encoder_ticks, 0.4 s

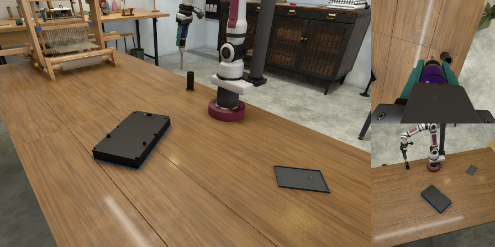R joints 91 -4 117 -15 66 -32, 7 -324 271, 5 -18 -98, -98 -19 -1, 35. Camera 803 615 538, -57 -64 -52, -75 66 1
3083,2004,3377,1881,2801,1689,35

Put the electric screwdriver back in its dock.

3186,2026,3375,1850,2777,1846,0
